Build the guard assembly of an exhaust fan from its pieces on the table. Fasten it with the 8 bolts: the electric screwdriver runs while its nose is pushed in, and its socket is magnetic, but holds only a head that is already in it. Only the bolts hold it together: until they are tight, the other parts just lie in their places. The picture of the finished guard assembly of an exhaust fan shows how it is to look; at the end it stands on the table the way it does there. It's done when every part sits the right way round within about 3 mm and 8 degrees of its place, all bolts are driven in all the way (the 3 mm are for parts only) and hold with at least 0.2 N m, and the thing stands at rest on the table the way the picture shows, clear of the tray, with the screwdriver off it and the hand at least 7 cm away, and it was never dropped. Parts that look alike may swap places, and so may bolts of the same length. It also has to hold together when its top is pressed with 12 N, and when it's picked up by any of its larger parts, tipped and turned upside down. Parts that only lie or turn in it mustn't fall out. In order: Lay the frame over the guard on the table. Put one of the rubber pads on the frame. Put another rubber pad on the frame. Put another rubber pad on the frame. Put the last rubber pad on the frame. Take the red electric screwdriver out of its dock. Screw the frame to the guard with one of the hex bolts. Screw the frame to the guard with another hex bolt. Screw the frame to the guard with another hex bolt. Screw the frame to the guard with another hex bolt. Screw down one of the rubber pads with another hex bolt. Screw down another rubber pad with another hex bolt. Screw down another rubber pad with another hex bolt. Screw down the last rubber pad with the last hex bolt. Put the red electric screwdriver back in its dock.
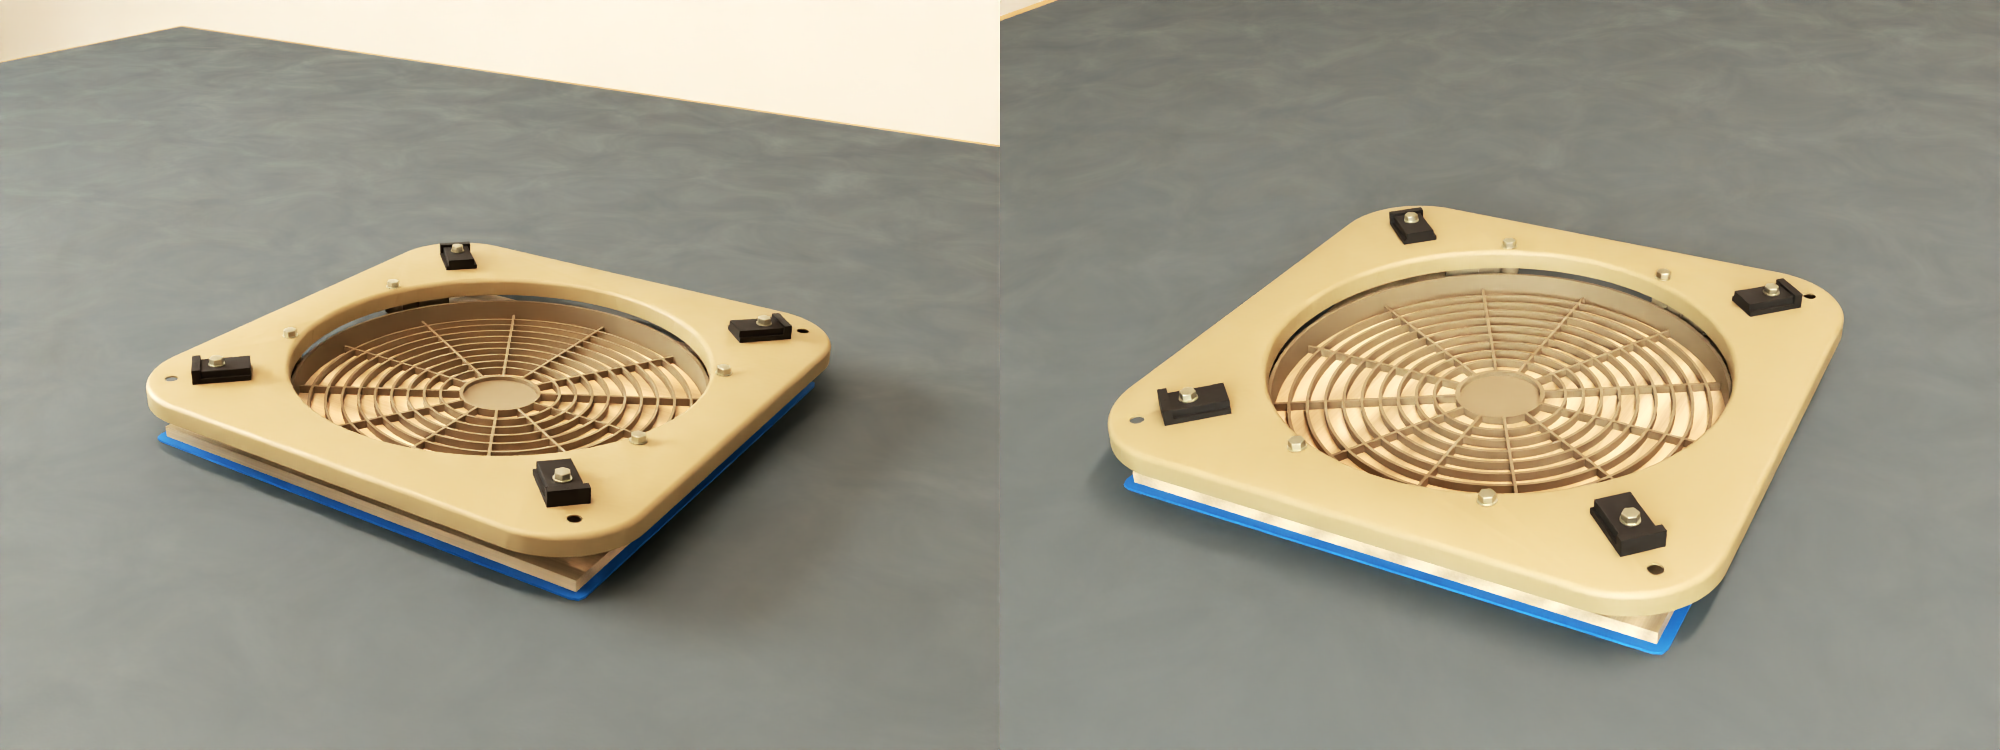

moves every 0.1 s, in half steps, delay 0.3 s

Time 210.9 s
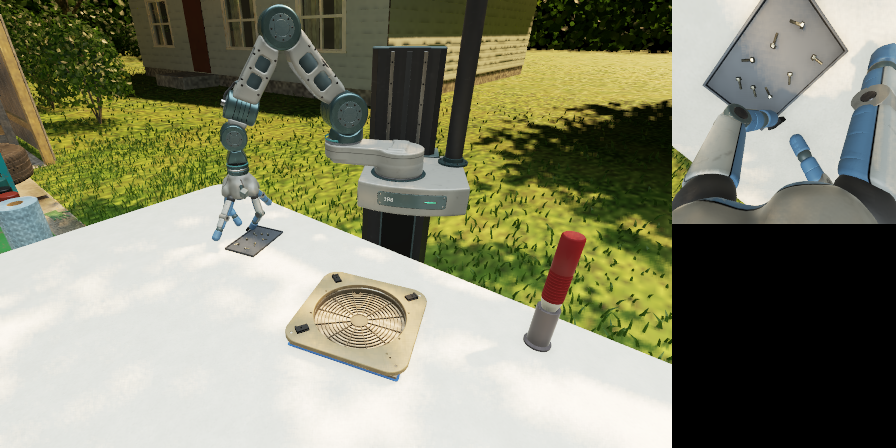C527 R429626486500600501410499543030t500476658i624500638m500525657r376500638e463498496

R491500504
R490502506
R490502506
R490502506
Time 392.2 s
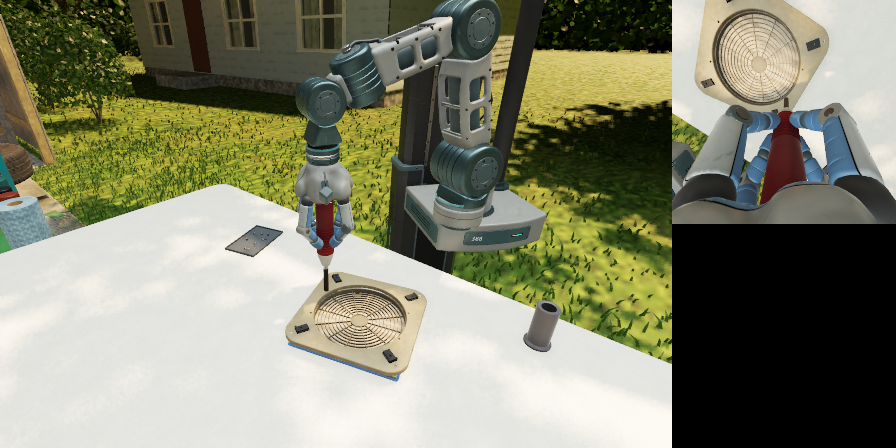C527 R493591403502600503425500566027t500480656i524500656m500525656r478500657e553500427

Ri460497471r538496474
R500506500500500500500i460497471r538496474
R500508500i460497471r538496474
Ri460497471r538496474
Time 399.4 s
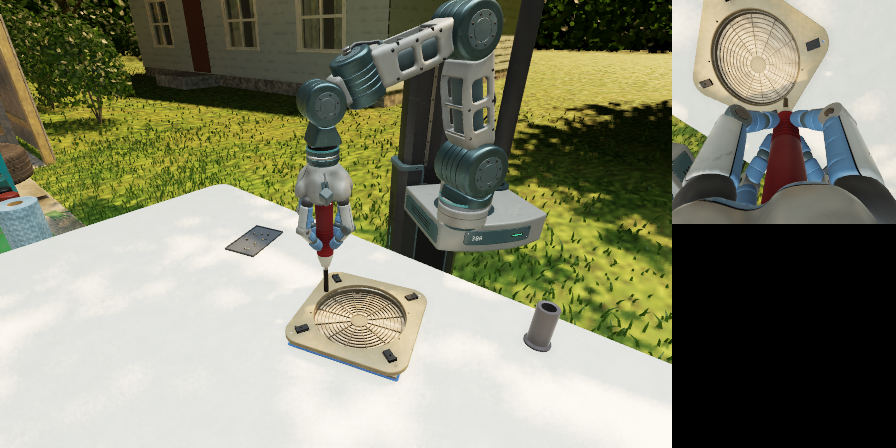C527 R492591403501600503425499566030t500478657i525500657m500527657r477500657e554500425

Rt500500499i498500500m501499500r503499499
Rm501499500r502499499
Rm501500500r502499499
Ri498500499r502499499
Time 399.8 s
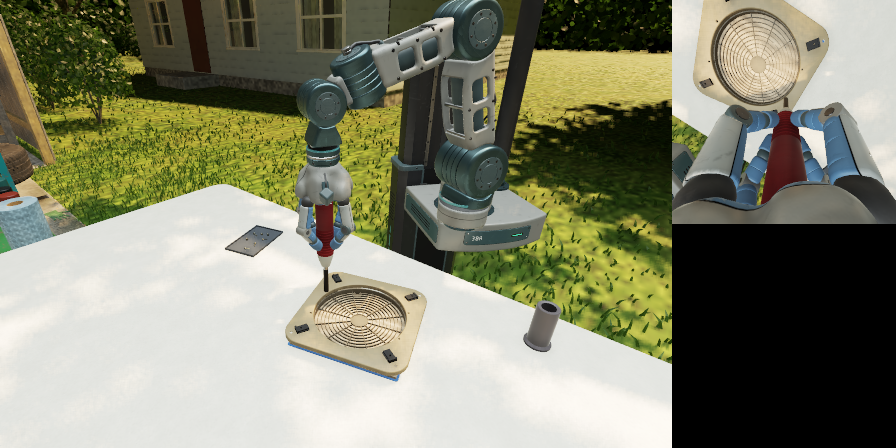C527 R492591403501600503425499566031t500478657i525500657m500527657r476500658e554500426

Rt500500501r502499499
Rr502499500
Ri498500500r502499500
Rt500502499i496500499m501497499r504499499
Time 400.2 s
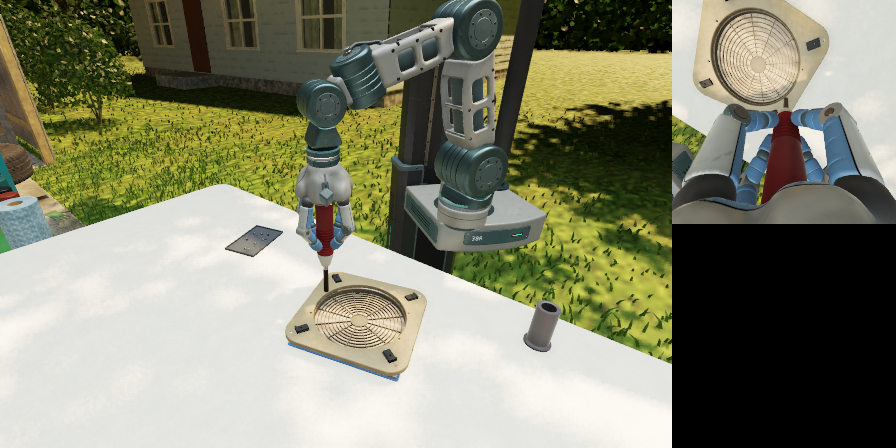C527 R492592403502600503425499566032t500477656i526500657m500528657r476500657e554500425

R500506500t500509496i485500494m501486494r516499493
Rt500518491i471500485m501472486r529499484
R502506501t500525485i461500475m501462476r540499474
R502506501i461500474
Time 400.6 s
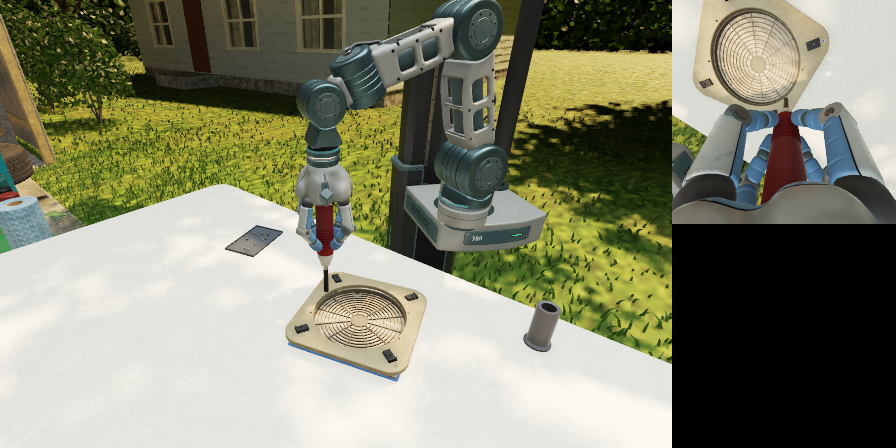C527 R492592403502600503425499566031t500478657i526500657m500527657r476500658e554500425

Rm501463476r539499474
Rm501463476r538499474
Rm501463476r538499474
Rm501463476r538499474
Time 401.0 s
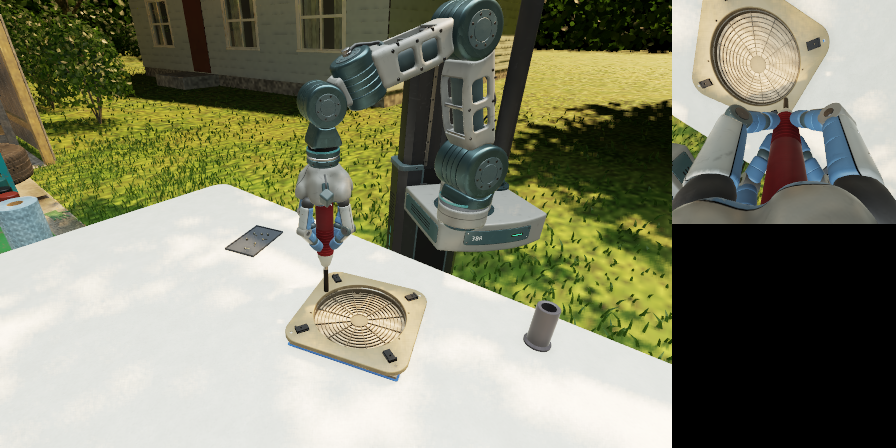C527 R493592403501600503425499566027t500480656i524500657m500526656r478500657e554500425

Rm501463476r538499474
Rm501463476r538499474
R500502500m501463476r538499474
R500492500m501463476r538499474e500490496
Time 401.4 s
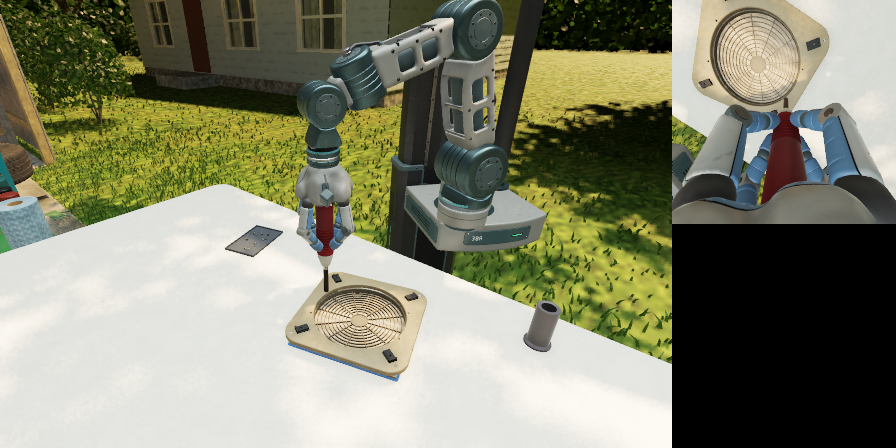C527 R493592403501600503425499566027t500480656i524500657m500526656r478500657e554500425

R500474500m501463476e500470496
R502456501m501463476e499452497
R502442501m501463476e500444500
R500444500m501463476e498442499
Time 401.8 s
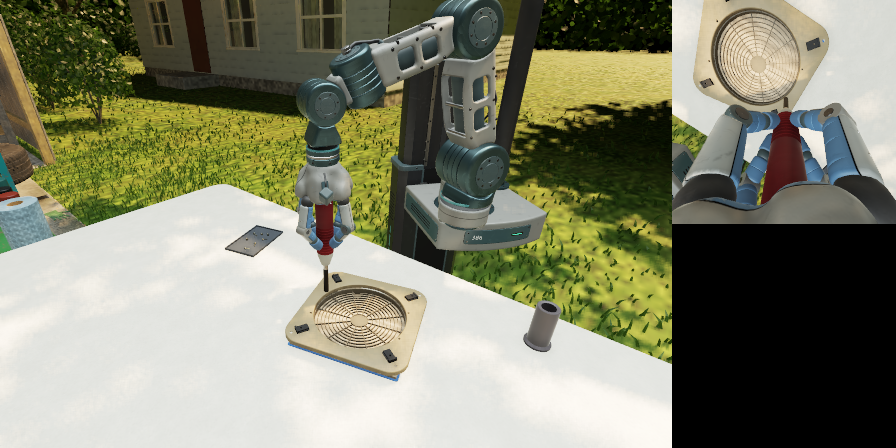C527 R492590403502600503425500566027t500479656i524500657m500526656r477500657e554498425

R500450500m501463476e499446497
R500462500m501463476e499458497
R500478500m501463476
Rm501463476
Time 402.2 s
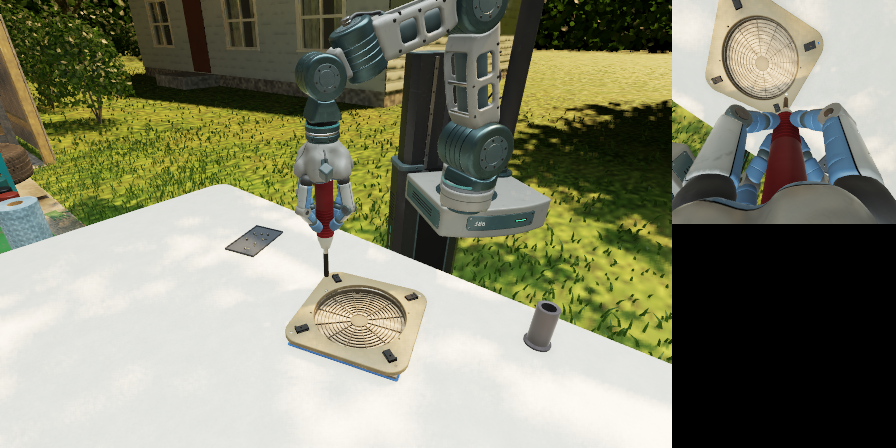C527 R493579403502600503425500566027t500479656i524500657m500526656r477500657e554487425

Rm501463476
Rt500523487m501463476
Rm501463476
Rm501463476
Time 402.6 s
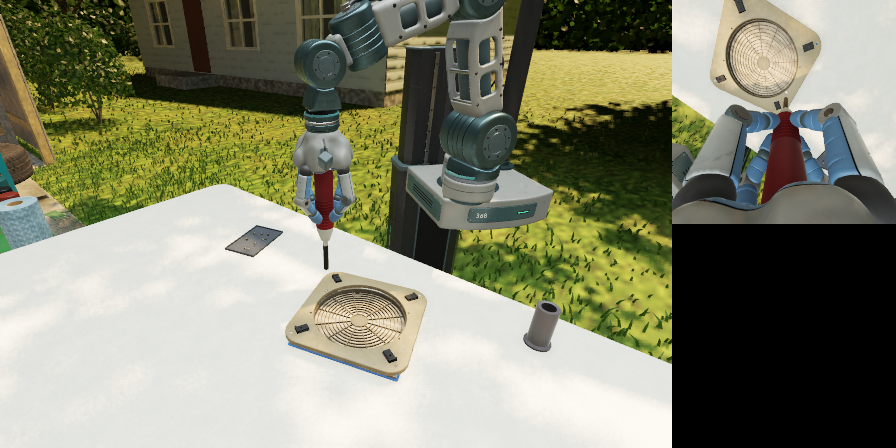C527 R492577403502600503425500566027t500479656i524500657m500526656r477500657e554484425

Rm501463476
R499498502500498500500m501463476
R486500513500488500500m501463476
R469502529500478500500m501463476
